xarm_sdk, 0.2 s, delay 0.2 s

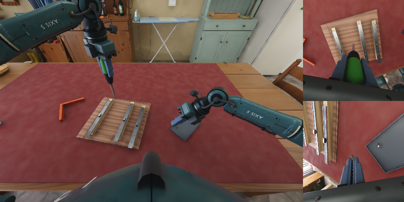R 414 -105 84, 2 59 -80, 22 -79 -58, 2. L 525 176 278, 1 0 -100, -62 -78 0, 30. Base. Head 0 45. Camera 111 0 527, 71 0 -71, 0 -100 0
right.set_servo_cartesian([413.7, -104.7, 84.1, -144.4, -8.6, 9.7])
right.set_gripper_position(14)
left.set_servo_cartesian([525.3, 176.1, 278.1, -179.9, -0.3, -38.4])
left.set_gripper_position(232)
base.move(0.0, 0.0, 0.0)
head.move(0.0, 44.9)

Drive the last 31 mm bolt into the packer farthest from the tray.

right.set_servo_cartesian([410.6, -85.5, 94.8, -134.6, -28.5, 23.8])
right.set_gripper_position(0)
left.set_servo_cartesian([484.2, 108.9, 296.8, -180.0, 0.1, -28.3])
left.set_gripper_position(1)
base.move(-0.1, 0.0, 0.0)
head.move(0.2, 44.9)
